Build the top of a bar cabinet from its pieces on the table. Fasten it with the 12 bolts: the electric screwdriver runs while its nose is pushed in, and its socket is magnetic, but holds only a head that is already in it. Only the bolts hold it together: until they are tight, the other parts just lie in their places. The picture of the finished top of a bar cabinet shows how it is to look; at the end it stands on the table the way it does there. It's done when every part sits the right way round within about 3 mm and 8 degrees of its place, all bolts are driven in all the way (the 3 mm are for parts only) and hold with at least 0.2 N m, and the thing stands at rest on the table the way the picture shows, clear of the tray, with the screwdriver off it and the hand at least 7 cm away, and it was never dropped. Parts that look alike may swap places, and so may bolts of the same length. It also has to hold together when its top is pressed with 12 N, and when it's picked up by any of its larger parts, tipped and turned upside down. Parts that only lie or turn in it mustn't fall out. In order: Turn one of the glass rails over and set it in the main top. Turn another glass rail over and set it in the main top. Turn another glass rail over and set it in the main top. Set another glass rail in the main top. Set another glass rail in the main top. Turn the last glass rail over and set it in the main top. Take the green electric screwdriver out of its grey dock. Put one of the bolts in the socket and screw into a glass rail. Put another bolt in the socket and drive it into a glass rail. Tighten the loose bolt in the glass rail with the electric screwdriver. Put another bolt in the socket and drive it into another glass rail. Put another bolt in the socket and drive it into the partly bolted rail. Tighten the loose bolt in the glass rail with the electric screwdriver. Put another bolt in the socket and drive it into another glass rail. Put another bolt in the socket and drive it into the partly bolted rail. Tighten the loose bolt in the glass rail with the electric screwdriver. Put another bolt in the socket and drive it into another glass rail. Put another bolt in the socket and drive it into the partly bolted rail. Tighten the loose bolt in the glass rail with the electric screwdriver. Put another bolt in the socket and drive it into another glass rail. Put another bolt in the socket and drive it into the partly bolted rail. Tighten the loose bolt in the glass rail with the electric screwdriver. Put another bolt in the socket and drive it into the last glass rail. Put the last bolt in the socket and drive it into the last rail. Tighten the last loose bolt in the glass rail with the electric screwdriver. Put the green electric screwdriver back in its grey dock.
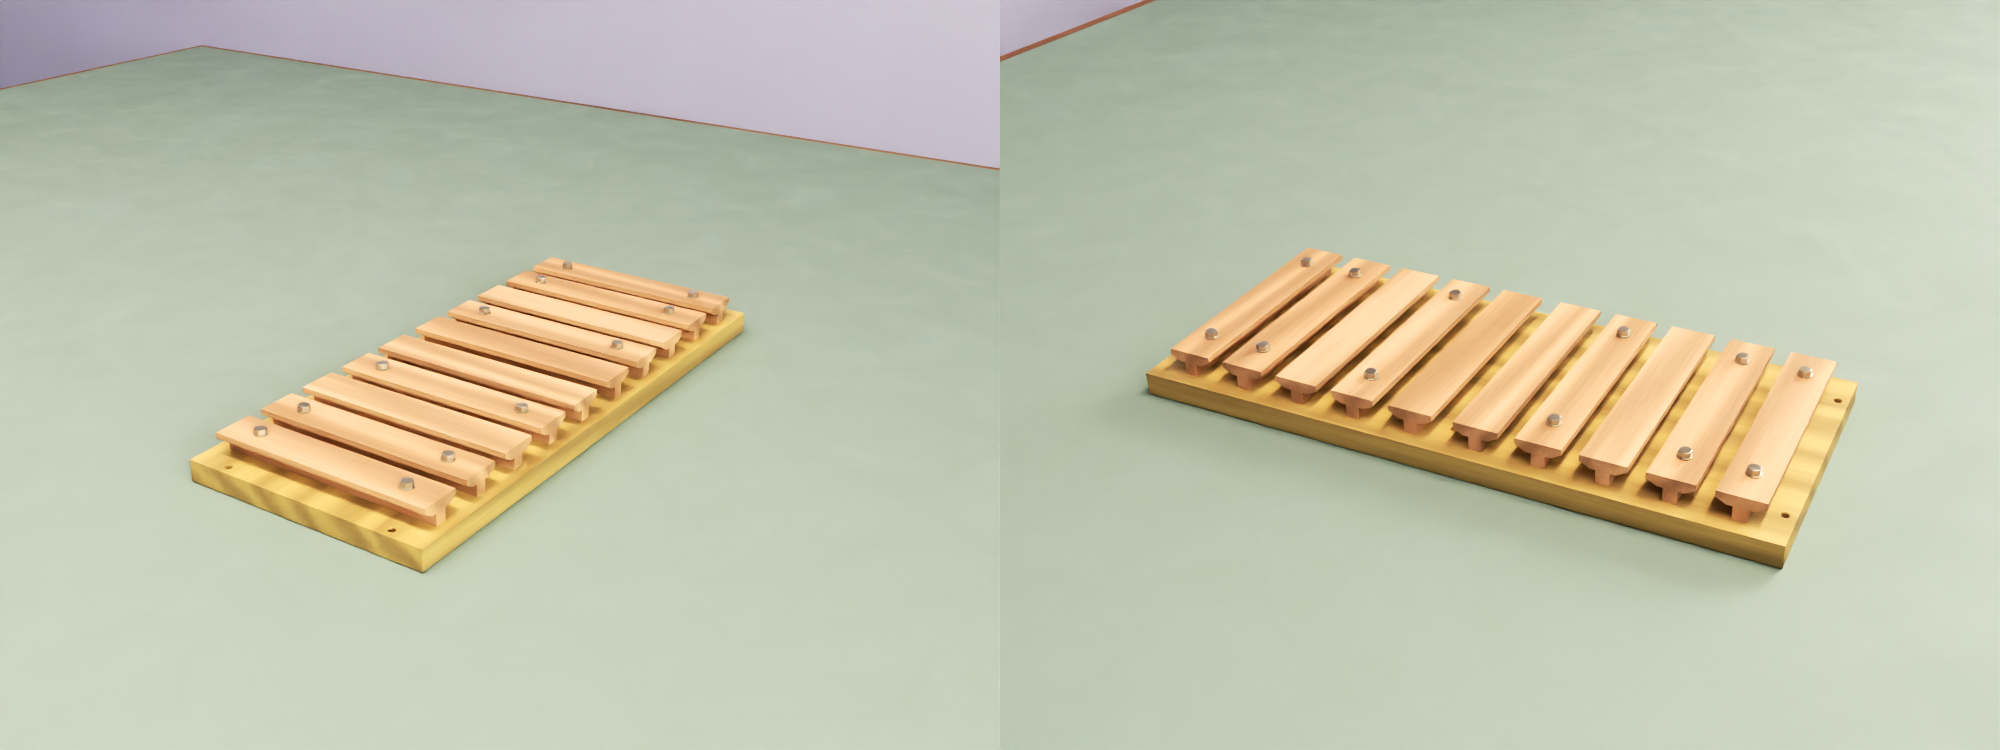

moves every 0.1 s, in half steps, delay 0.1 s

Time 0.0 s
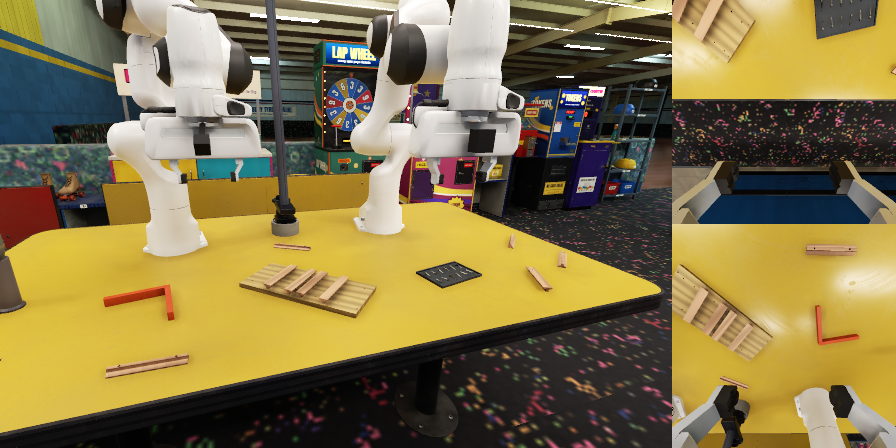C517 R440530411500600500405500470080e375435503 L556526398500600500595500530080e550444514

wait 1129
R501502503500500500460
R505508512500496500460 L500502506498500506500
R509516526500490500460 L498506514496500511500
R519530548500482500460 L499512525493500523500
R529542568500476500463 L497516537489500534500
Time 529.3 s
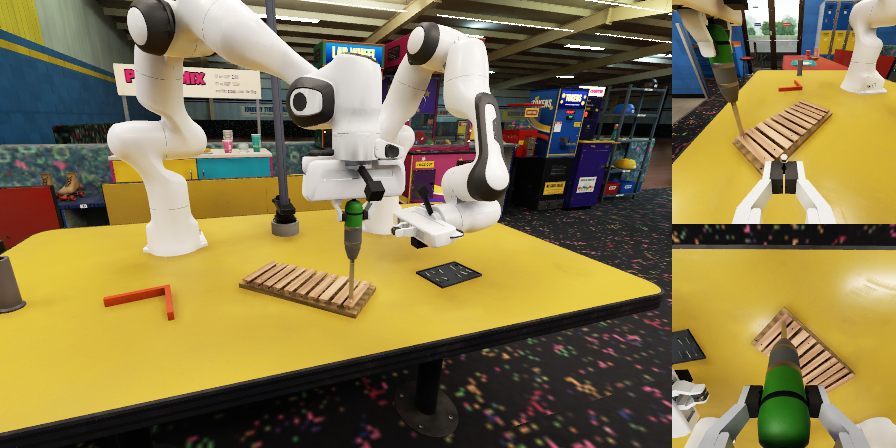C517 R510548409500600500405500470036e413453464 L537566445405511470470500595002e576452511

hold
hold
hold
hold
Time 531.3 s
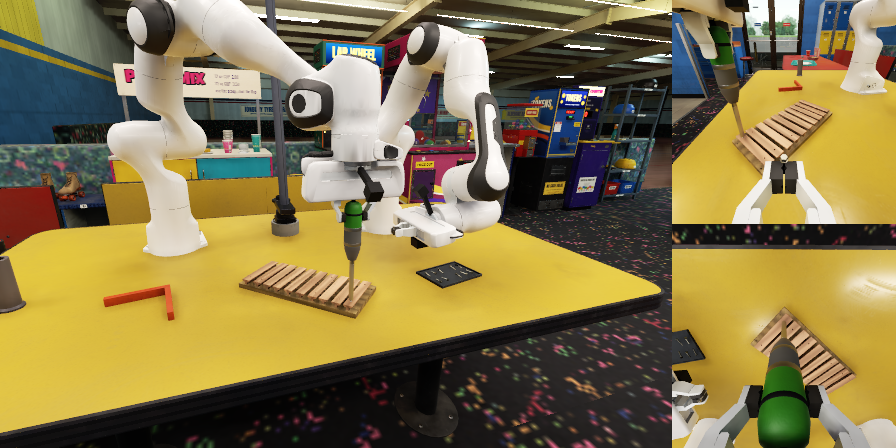C517 R510548409500600500405500470036e413453464 L537566445405511470470500595002e576452511

hold
hold
hold
hold
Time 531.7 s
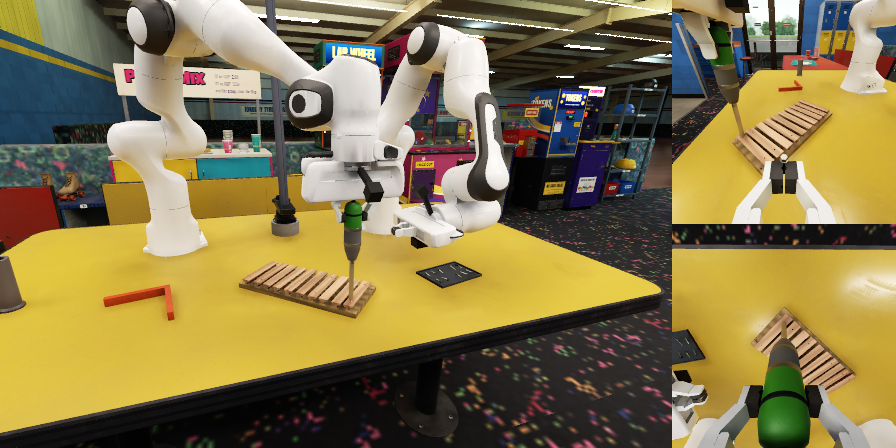C517 R510548409500600500405500470036e413453464 L537566445405511470470500595002e576452511

hold
R498508499
hold
R500508500
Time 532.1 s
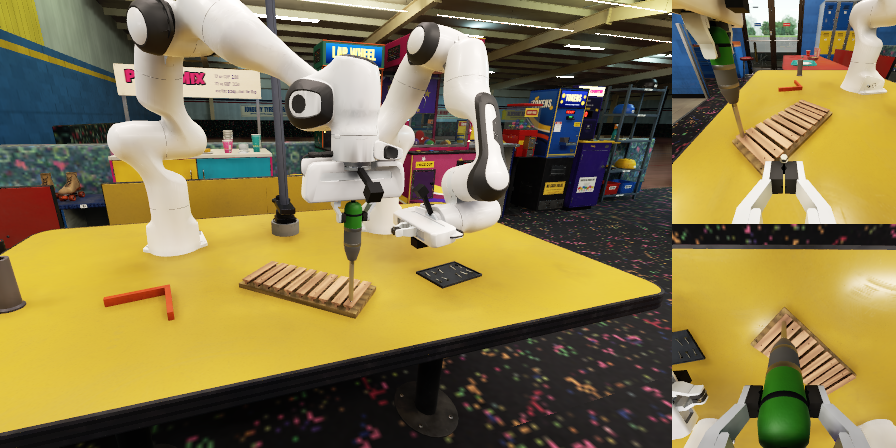C517 R510548409500600500405500469036e413453464 L537566445405511470470500595002e576452511

R500508500
hold
hold
R500504500
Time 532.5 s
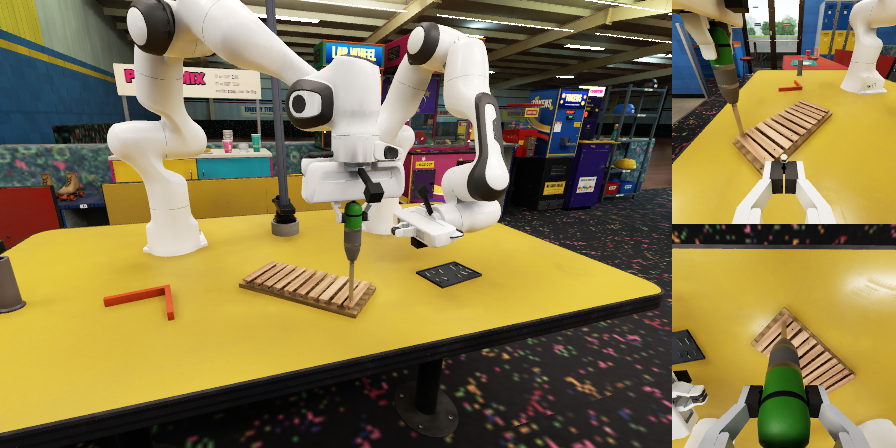C517 R510548409500600500405500469036e413453463 L537566445405511470470500595002e576452511

R502500501
R502498501
hold
R500500500
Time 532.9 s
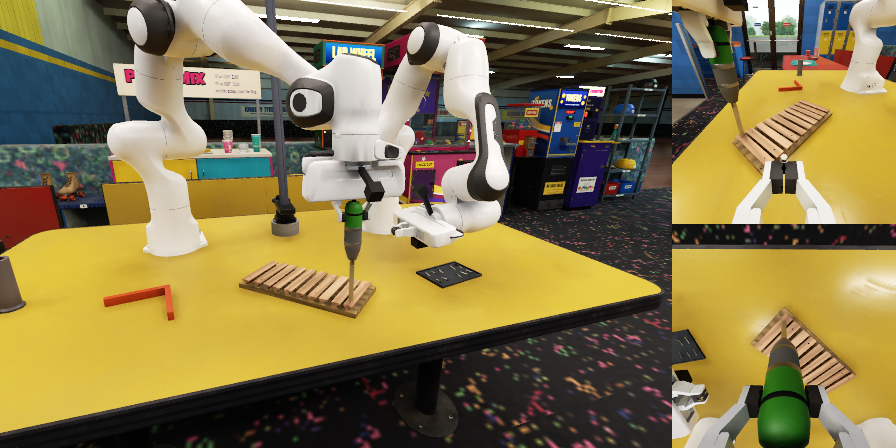C517 R510548409500600500405500470036e413453463 L537566445405511470470500595002e576452511

hold
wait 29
R501502498
R499500491504500499500
R497500482509500497500
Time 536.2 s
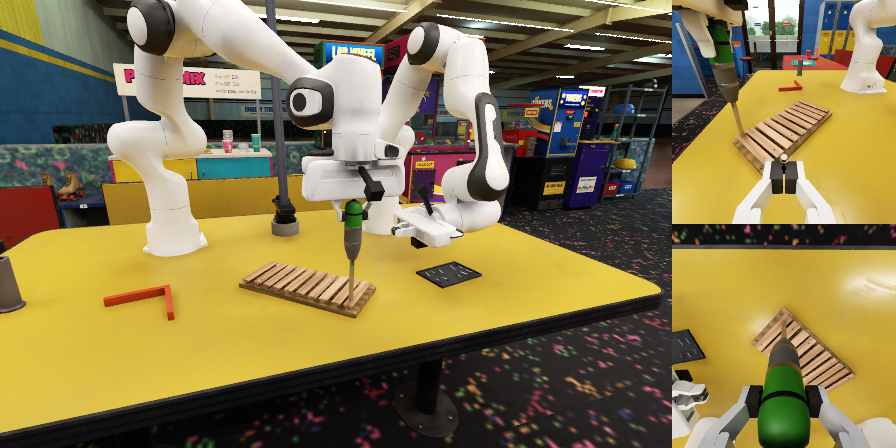C517 R510548409500600500405500470036e413453463 L537566445405511470470500595002e576452511

R494502471516500495500
R490502464523500494500
R488506457525500493500
R489512453527500494500
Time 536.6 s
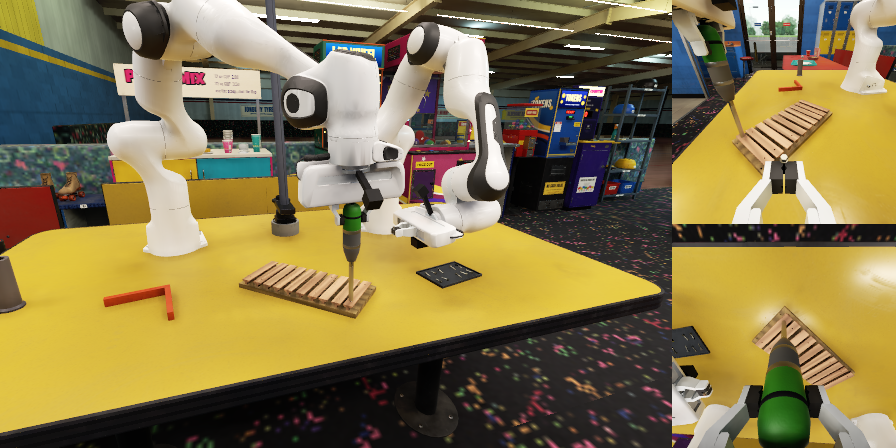C517 R509548404503599512405506470036e412456458 L537566445405511470470500595002e576452511

R490516451529502494500
R488522450530502492500
R489524453529500494500
R492522460526500496500
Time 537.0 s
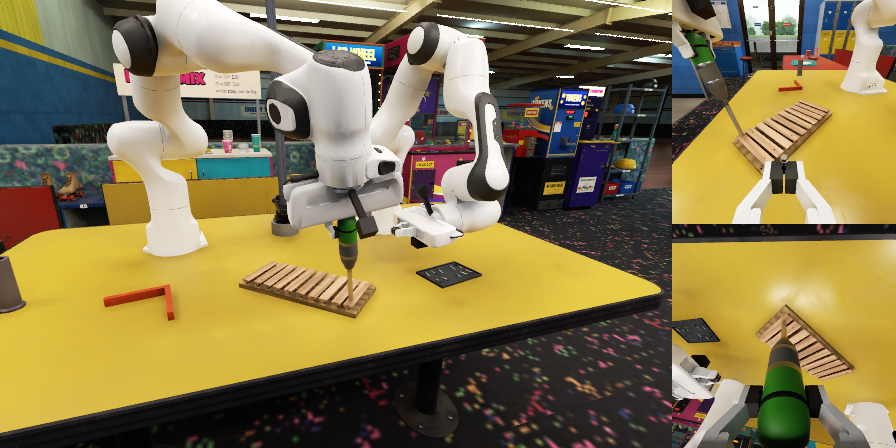C517 R506551392509592538406520473036e413469444 L537566445405511470470500595002e576452511

R496496474516500497500
R501464490503500499500
R517436520489500501500
R528432546482498503500
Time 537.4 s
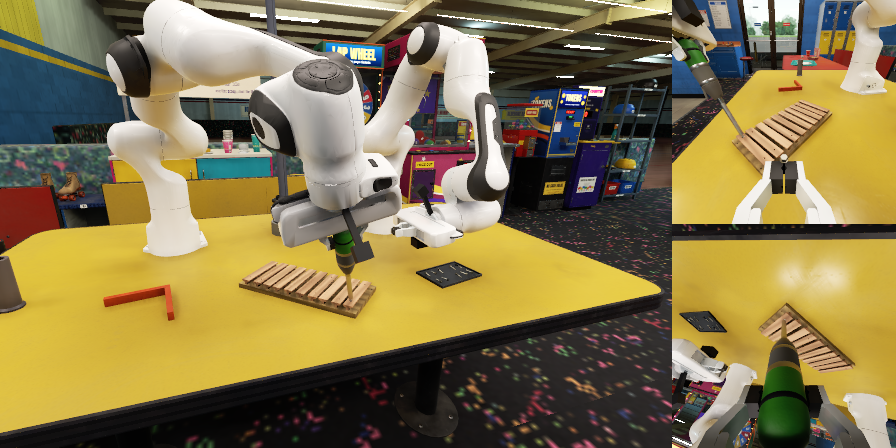C517 R506548388510588546406524475036e413470443 L537566445405511470470500595002e577452511

R535434563480498504500
R537430570478498504500
R540430573478498504500
R543432576477498506500
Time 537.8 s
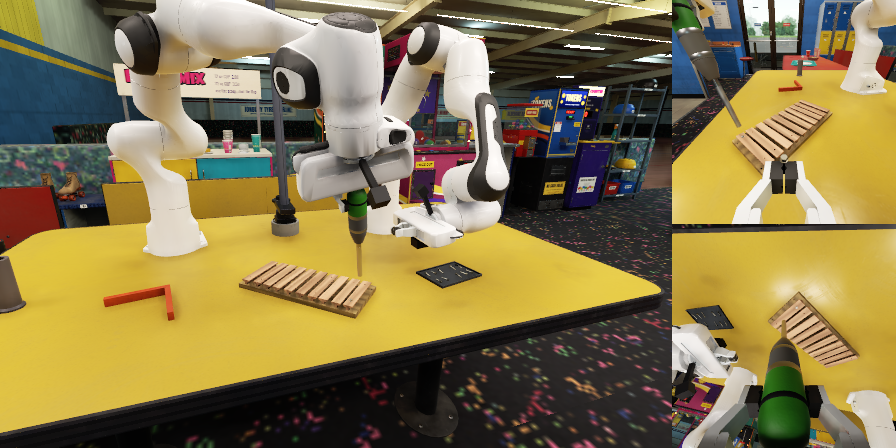C517 R513534401508595532406517471036e413459455 L537566445405510470470500595002e577452511

R546432575477500506500
R546428575478500504500
R544430574478500504500
R541432576479500506500
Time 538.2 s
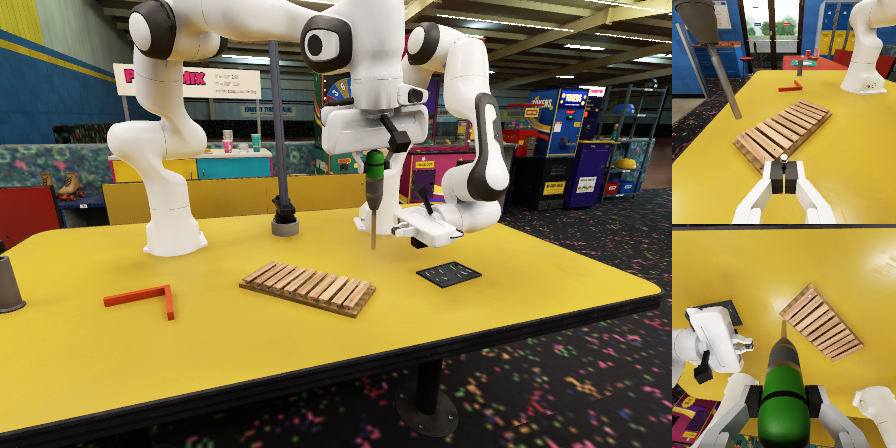C517 R522520417504599515405509469036e414453465 L537566445405510470470500595002e577452511

R541438578479502506500
R541446578482502505500
R546466581489500503500
R549488578
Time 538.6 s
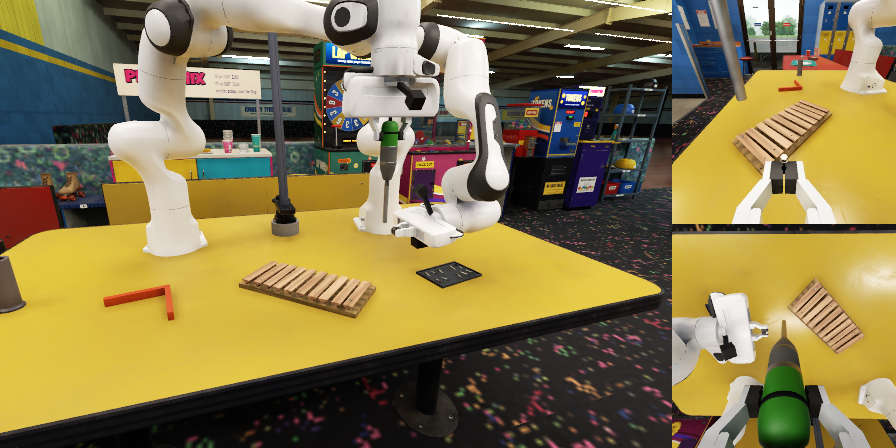C517 R530509432500600502405501470036e417452472 L537566445405511470470500595002e577452511

R535510557
R517520526
R505516506
hold
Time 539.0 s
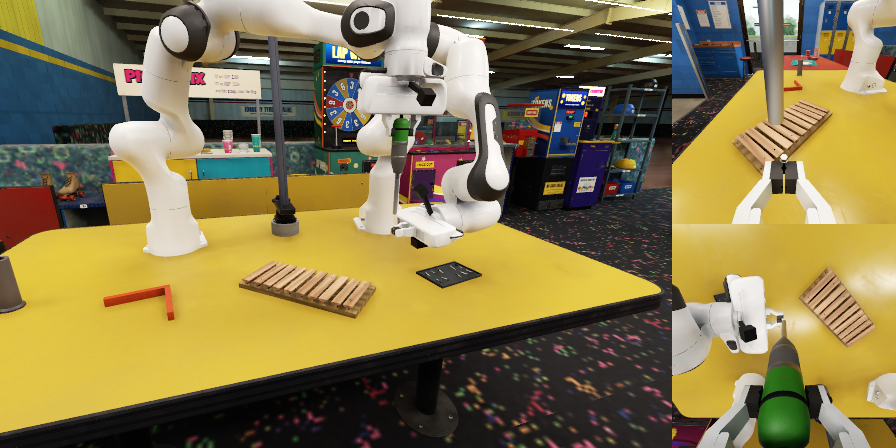C517 R537510444500600500405500470036e421454474 L537566445405511470470500595002e576452511

hold
hold
hold
hold
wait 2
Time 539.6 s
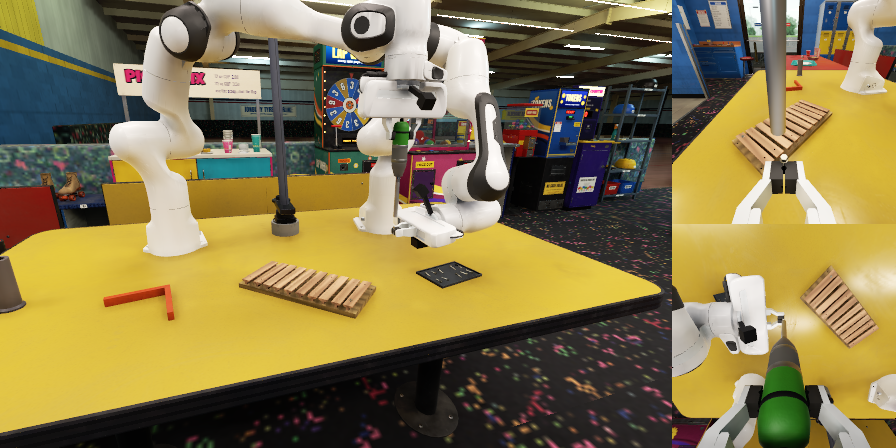C517 R537511444500600500405500470036e421454474 L537566445405511470470500595002e577452511

hold
hold
hold
hold
hold
hold
hold
hold
hold
hold
hold
hold
hold
hold
hold
hold
hold
hold
hold
hold
hold
hold
hold
hold
hold
hold
hold
hold
hold
L500500500500500500505
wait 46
R500500500
R501508503
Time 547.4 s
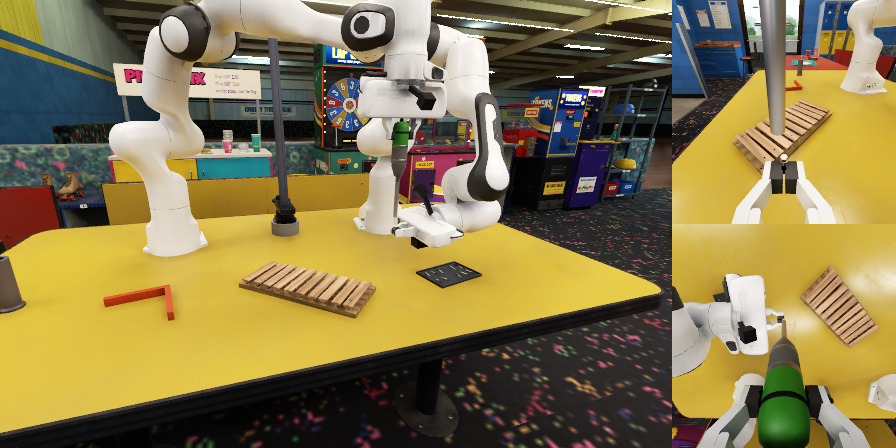C517 R537511444500600500405500470036e421454474 L537566445405511470470500595002e577452511

R501516503
R501524504
R501526504
R501522504
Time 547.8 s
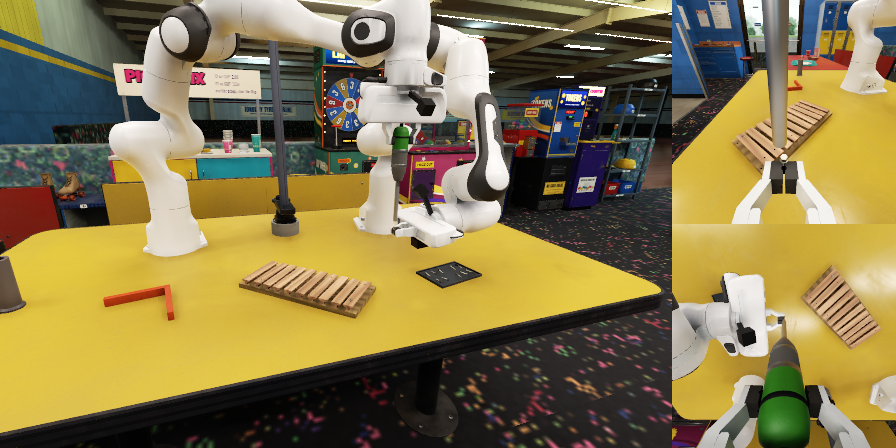C517 R538515444500600500405500470036e421454474 L537566445405511470470500595002e577452511

R499514502 L500498500
R500504500
hold
hold
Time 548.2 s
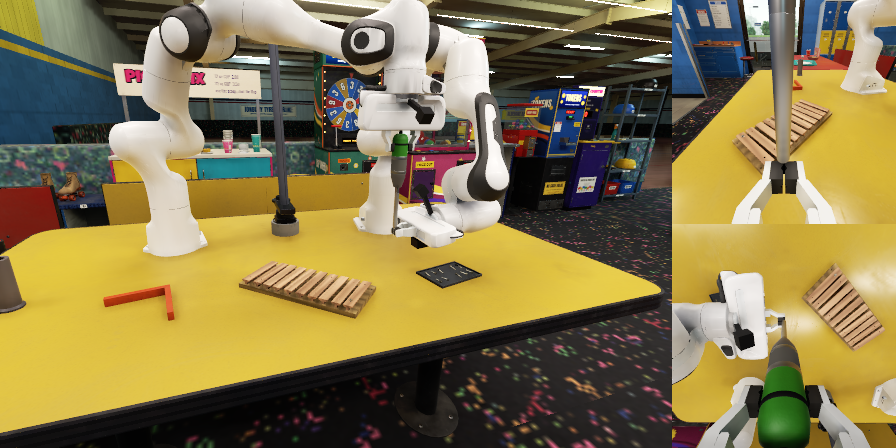C517 R538517445500600501405500470036e421454474 L537566445405511470470500595002e576452511

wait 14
R500504500
R500506500
R498508499
R498512499
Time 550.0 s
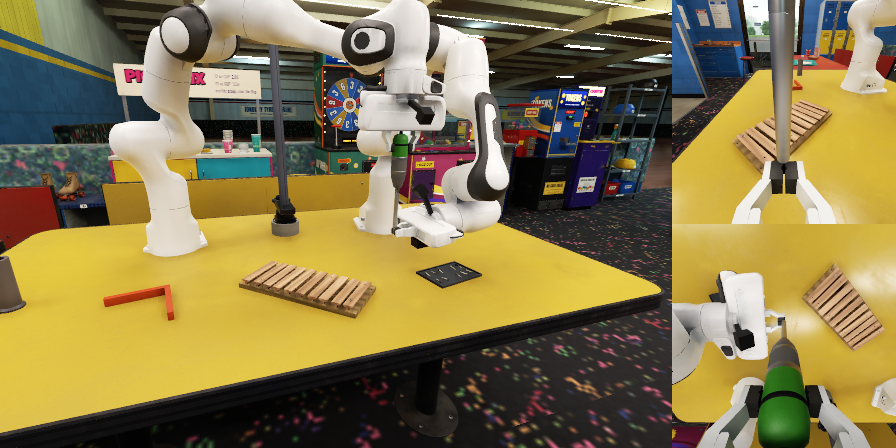C517 R538517445500600500405500470036e421454474 L537566445405511470470500595002e576452511

R497514501
R497516501
hold
R500510500
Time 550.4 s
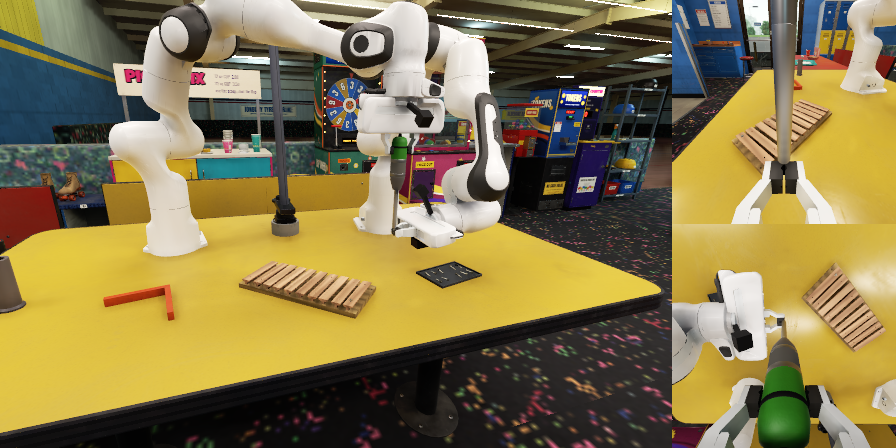C517 R537519445500600500405500469036e421454474 L537566445405511470470500595002e577453511

hold
hold
L500496500500500500505
R498506499
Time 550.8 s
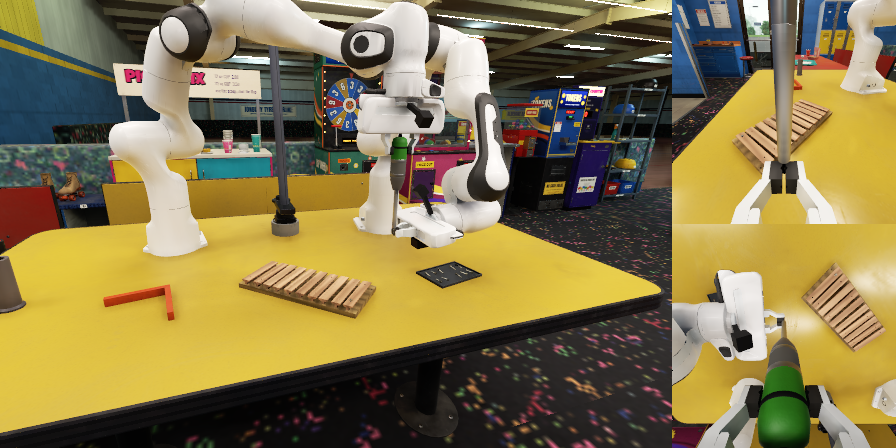C517 R537519445500600500405500469036e421454474 L537566445405511470470500595003e577452511

R498502499
L498496499500500500505
R499504502
R499504502 L500498500500500500490
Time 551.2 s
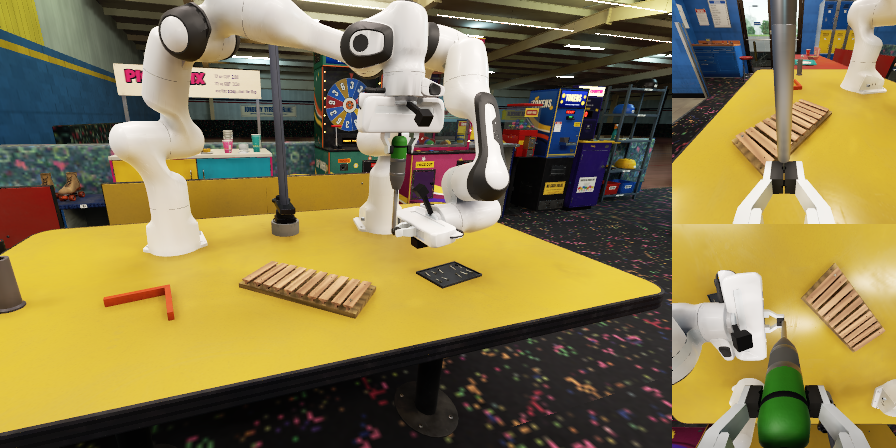C517 R537518445500600500405500469036e421454474 L537566445405511470470500595002e576452511

hold
hold
hold
R500498500500500500500 L500500500
hold
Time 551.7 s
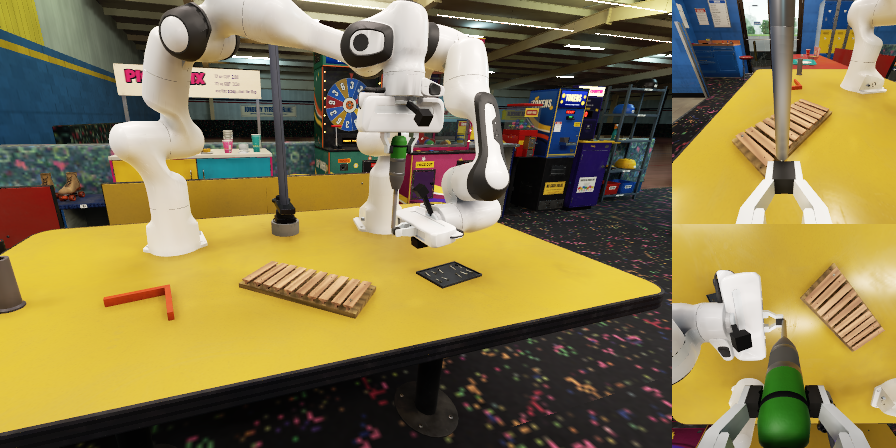C517 R537518445499600500405499470036e421454474 L537566445405511470470500595000e576452511

hold
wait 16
R500498500
R500488500
R501476498
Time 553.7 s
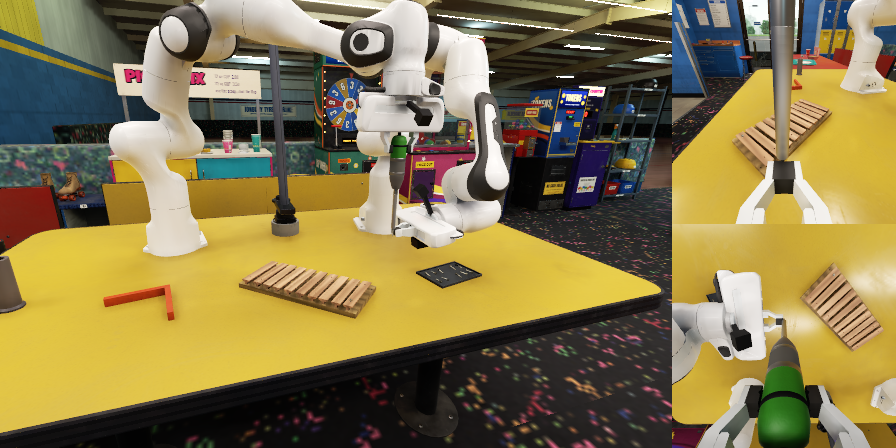C517 R537518445499600500405499470036e421454474 L537566445405511470470500595000e576452511

R503466499
R502468501
R499478502
hold
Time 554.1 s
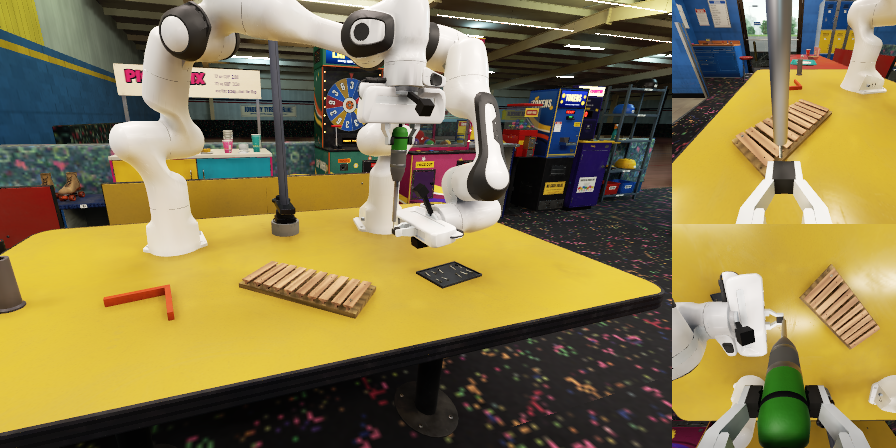C517 R537512445499600500405499470036e421453474 L537566445405511470470500595000e576452511

hold
R501498498
hold
hold
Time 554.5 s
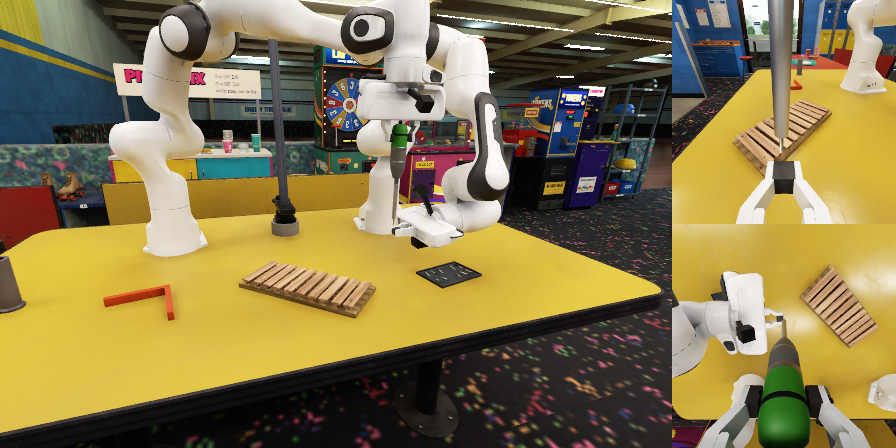C517 R537512445499600500405499470036e421453474 L537566445405511470470500595000e576452511

hold
hold
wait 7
L500500500500500500514
L500500500500500500511
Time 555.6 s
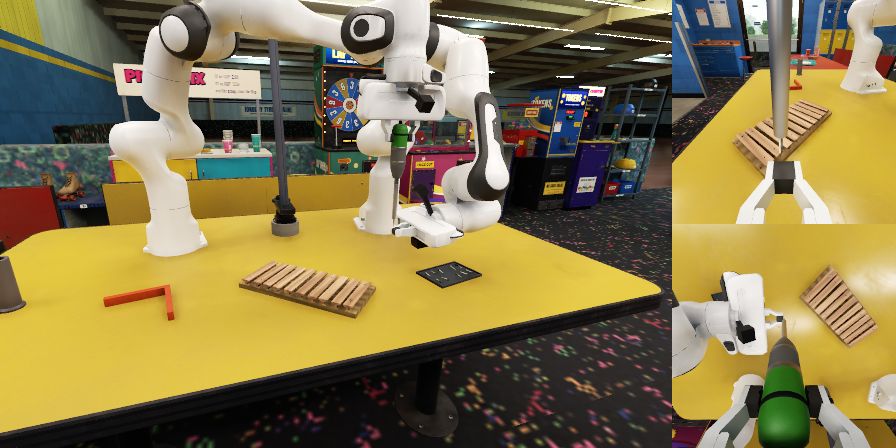C517 R537512444499600500405499470036e421453474 L537566445405511470470500595000e576452511

hold
hold
hold
Le511502505
Le527504515
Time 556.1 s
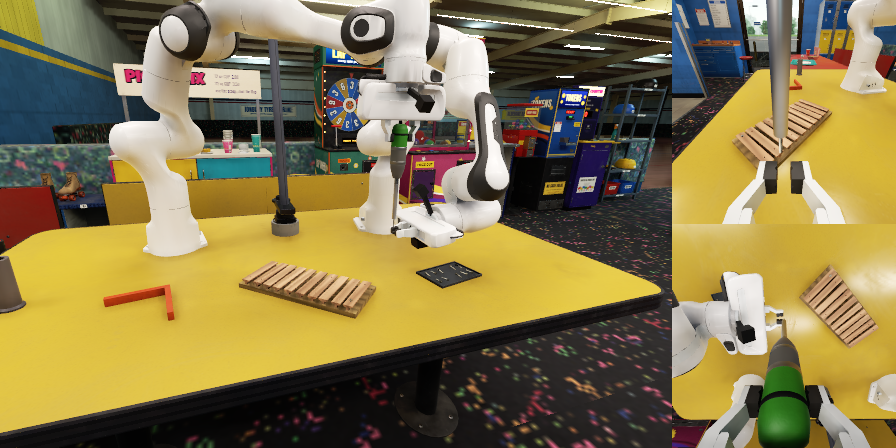C517 R537512444499600500405499470036e421453474 L537566445405511470470500595011e577452512

Le540508521
Le545510524
Le548514527
Le549516530
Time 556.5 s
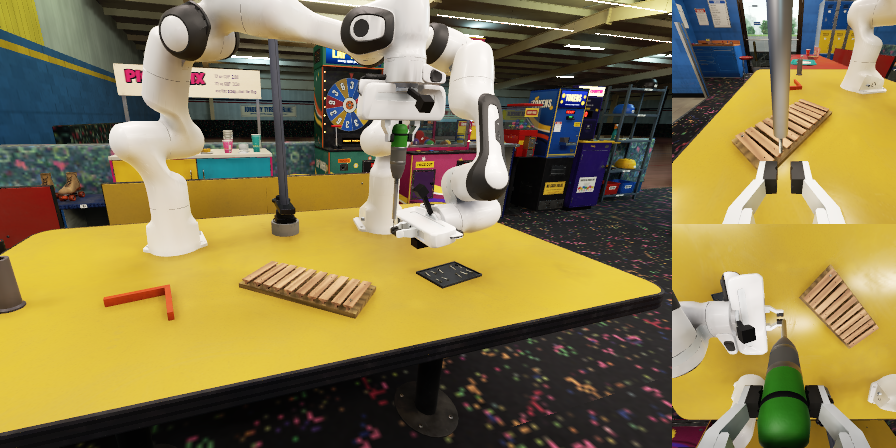C517 R537512444500600500405499470036e421453474 L537566445405511471470500596011e584454515

Le553520531
Le554524534
Le558530537
Le559536539
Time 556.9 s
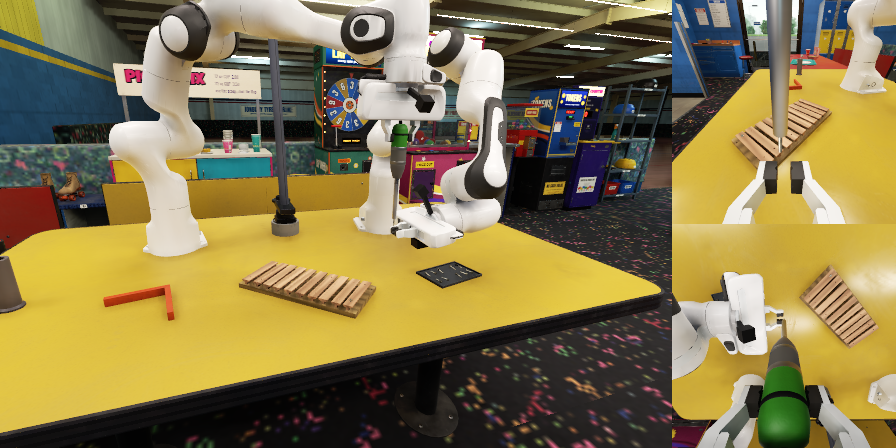C517 R537512445500600500405500470036e421453474 L537566445405511471470500595011e598460523

Le560542542
Le558546543
Le555552544
R500496500 L506500502e544544541
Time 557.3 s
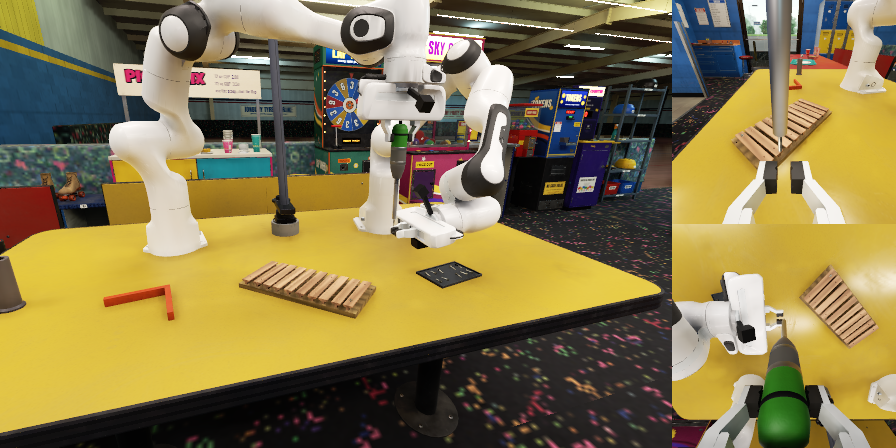C517 R537512444500600500405500470036e421453474 L537566445405511471470500596011e610470532

R500494500 L519500508
R500492500 L538502514501504496500
R500490500 L559506520504510489500
R499486502 L561510519505520478500
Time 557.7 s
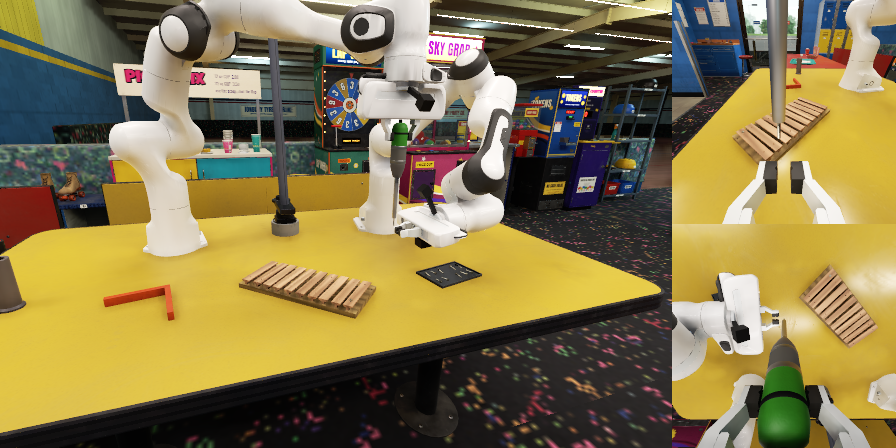C517 R537511444499600500405499470036e421453474 L543567447405513472472500596011e611469537

R497480501 L543514516506532468500
R491488495 L526514512506542460500e451456462
R479512481 L519516508503544457500
R466540467 L519516508499544456500
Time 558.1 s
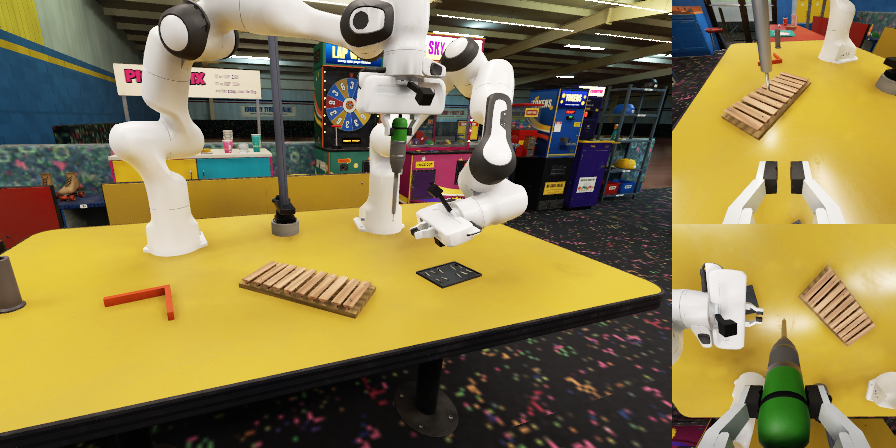C517 R536508444499600500405499469036e420453475 L551569450406533492492500600011e604462533

R461560458 L519516508497544455500
R462566461 L523516507493544456500
R463566465 L520516508488544457500
R460566467502500501500 L520516508486544456500
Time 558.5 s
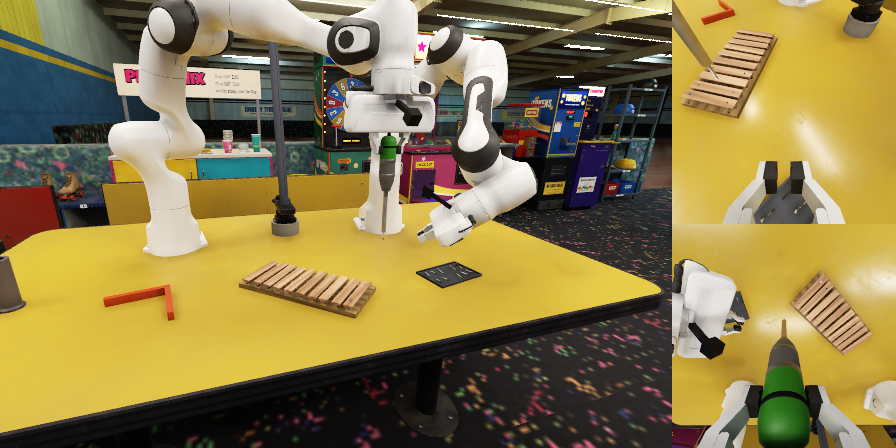C517 R528522436500600500405500469036e415450473 L556573452426564520527500596011e590453525

R459566464 L519516506484544457500e452474492
R464564468 L520516504479544460500e466480500
R475554480 L520518504476544461500
R485540489 L522518505474544463500
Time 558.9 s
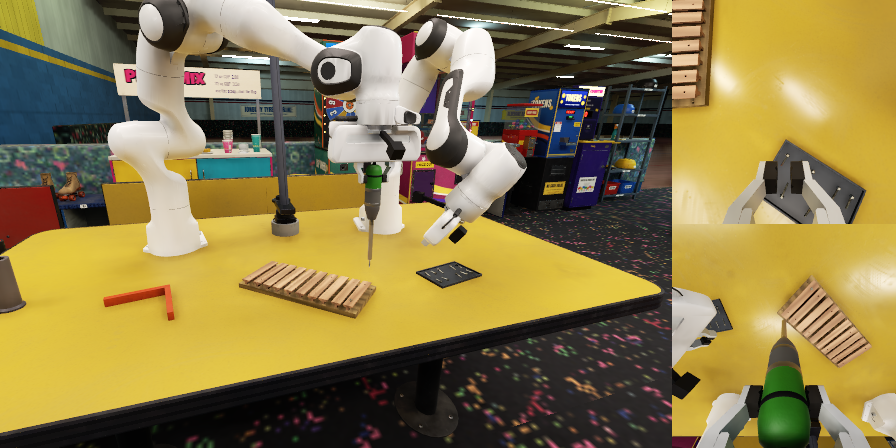C517 R520536429499600501405500469036e413450471 L561577453456585529556500583011e582449524

R494528494 L522520505471544466500
R499518497 L520518504468542469500e460478508
L518516502465542470500
L526520504464540474500
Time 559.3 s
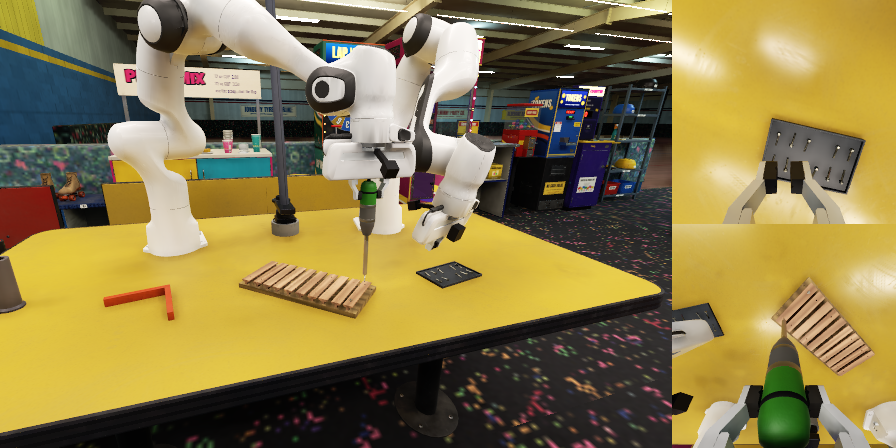C517 R519542428499600501405500469036e414451470 L565581454486597519579499562011e573444525

L535532509469534480500
L538538512476526488500
L532534512487514494500
L522522509
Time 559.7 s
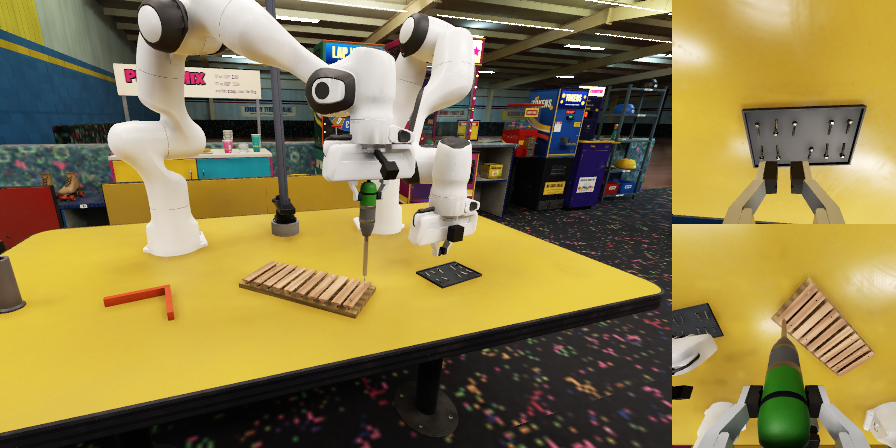C517 R519542428499600501405500469036e414451470 L572586455500600502590499544011e574445523

L511510505
hold
hold
hold
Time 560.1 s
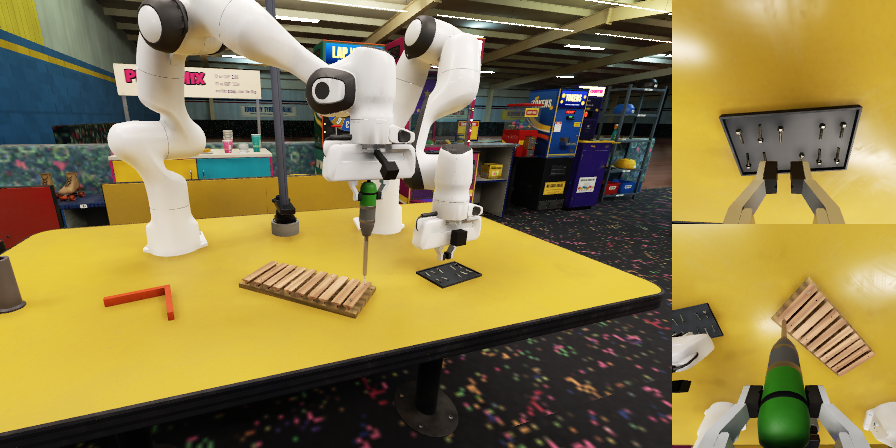C517 R519542428499600501405500469036e414451470 L575589457501600500591499542011e576446522

hold
hold
hold
hold
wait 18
